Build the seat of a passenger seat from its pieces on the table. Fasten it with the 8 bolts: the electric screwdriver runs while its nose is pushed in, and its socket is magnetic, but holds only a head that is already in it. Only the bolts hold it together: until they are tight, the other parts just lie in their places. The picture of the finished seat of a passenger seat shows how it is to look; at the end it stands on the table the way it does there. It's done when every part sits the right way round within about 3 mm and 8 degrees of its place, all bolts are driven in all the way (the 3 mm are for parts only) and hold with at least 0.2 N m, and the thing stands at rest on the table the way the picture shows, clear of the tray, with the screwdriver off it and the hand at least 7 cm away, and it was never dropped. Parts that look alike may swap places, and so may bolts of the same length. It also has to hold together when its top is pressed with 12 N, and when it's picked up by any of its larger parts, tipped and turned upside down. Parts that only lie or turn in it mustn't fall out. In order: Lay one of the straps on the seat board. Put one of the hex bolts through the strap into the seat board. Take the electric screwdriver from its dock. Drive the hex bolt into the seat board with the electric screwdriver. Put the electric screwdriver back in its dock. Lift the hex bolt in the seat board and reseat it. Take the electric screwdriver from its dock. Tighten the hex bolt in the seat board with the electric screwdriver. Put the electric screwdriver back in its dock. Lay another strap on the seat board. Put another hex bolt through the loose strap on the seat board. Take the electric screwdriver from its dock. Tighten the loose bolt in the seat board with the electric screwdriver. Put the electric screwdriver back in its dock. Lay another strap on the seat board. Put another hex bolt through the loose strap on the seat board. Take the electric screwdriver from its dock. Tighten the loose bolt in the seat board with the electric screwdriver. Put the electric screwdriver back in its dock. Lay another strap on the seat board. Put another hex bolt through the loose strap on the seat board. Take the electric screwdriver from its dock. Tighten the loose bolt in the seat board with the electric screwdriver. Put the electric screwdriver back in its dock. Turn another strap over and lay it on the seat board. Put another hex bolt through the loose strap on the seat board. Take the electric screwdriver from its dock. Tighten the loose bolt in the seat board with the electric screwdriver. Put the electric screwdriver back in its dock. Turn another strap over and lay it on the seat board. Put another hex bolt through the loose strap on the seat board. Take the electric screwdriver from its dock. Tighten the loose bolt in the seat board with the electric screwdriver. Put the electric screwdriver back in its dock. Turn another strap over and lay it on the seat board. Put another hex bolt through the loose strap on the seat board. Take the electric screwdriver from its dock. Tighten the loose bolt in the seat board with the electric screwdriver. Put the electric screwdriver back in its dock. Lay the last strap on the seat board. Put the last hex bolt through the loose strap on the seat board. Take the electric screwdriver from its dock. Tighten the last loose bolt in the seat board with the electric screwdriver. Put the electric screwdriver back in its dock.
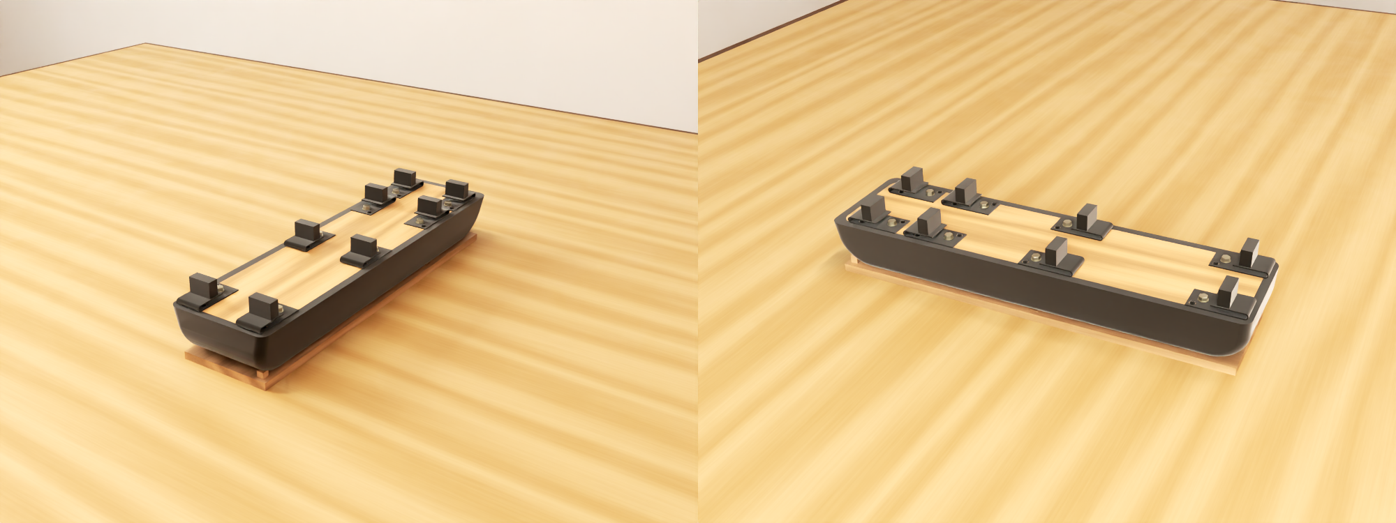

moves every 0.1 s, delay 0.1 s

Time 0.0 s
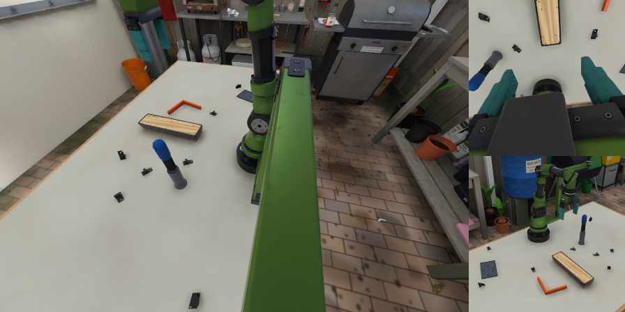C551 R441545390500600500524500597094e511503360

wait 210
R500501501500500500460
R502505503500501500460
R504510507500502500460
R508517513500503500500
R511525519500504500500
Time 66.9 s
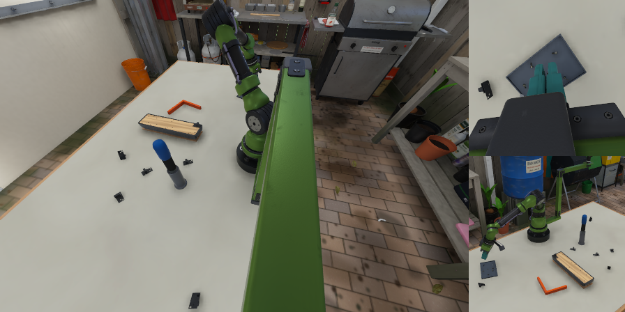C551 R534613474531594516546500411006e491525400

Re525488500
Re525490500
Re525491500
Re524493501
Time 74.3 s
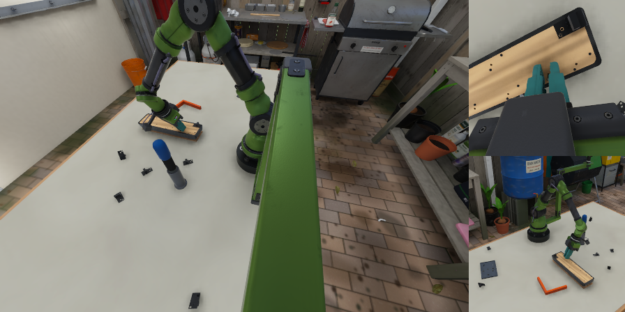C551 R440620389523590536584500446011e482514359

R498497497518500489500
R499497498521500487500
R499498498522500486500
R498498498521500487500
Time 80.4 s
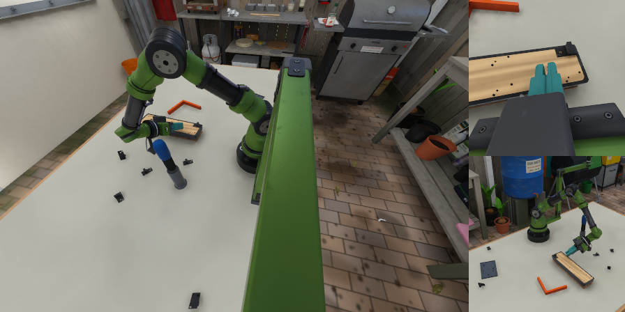C551 R441615388546553571589472464005e466528343

R505498503473484491500
R505498503473483492500
R506498503473481493500
R506499503474479494500
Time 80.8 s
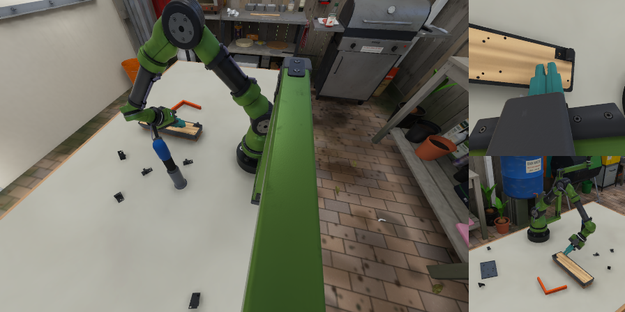C551 R443614389538574555588453503005e476518353

R505499503475478495500
R505499503476478497500
R505500502477477499500
R505500502477475500500
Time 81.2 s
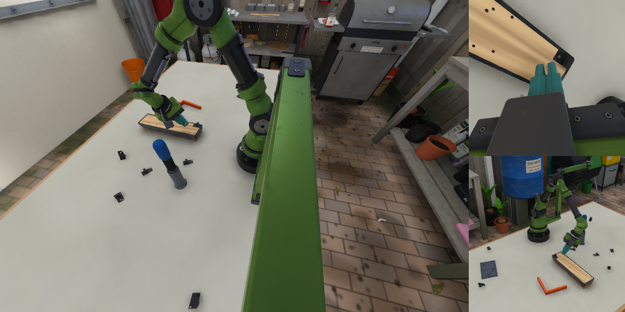C551 R446614390527590535577458548005e486511361

R505500503478474501500
R505500503479475502500
R505500502481475504500
R505501502484477505500
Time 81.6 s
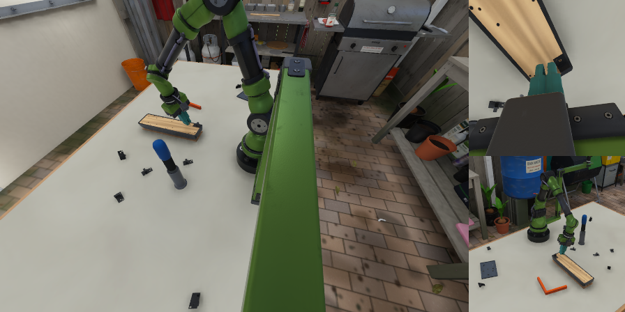C551 R448614391516598513552481583005e495508367

R504501502488482505500
R503502501491487503500
R502503500495493501500
R500504500498497501500
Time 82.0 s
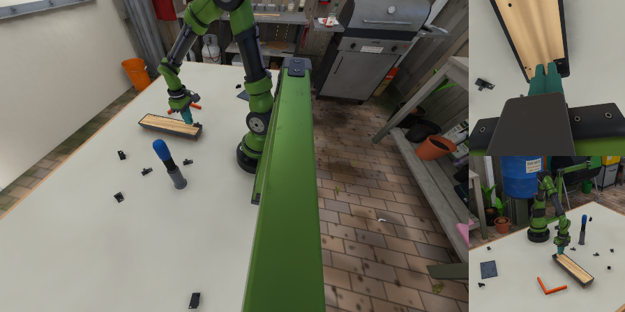C551 R450615392508600499531499595005e500507370

hold
hold
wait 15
R501501501
R502502504
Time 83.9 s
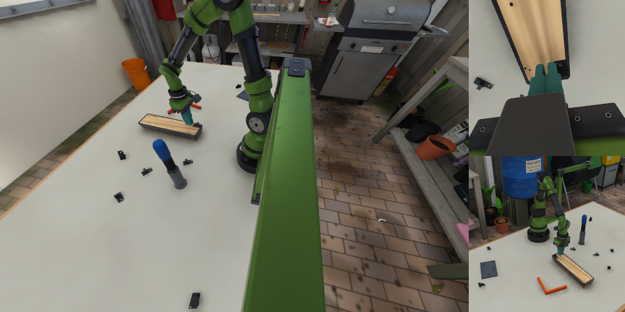C551 R450615392507600498530500595005e500507371

R502504507
R502506509
R502507508
R502506505
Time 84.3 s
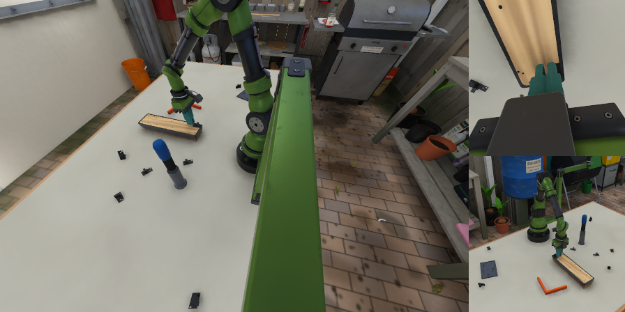C551 R451617395507600498530500595005e499508372

R501505503
R501505501
hold
R500501500
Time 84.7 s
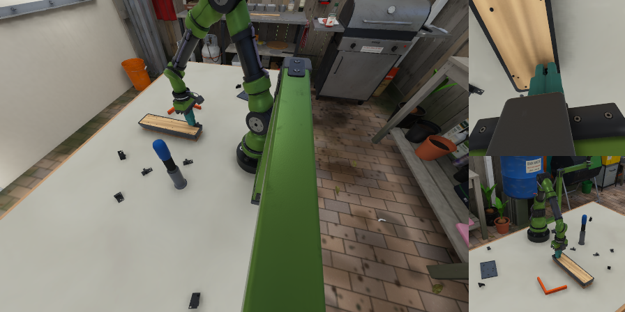C551 R451620396507600498530500595005e498508374

R500501500
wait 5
R500500500
R500499500
hold
R500499501
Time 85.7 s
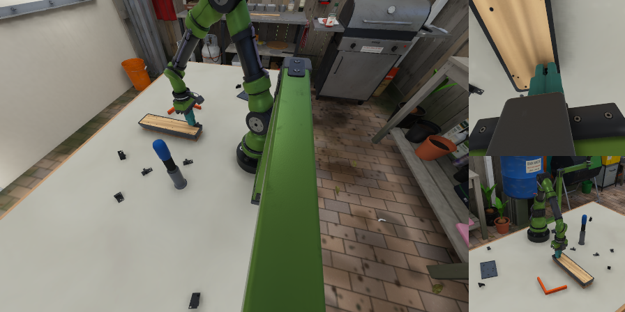C551 R451619396507600498530500595005e498508374

R501499503
hold
R500501502
R500502501
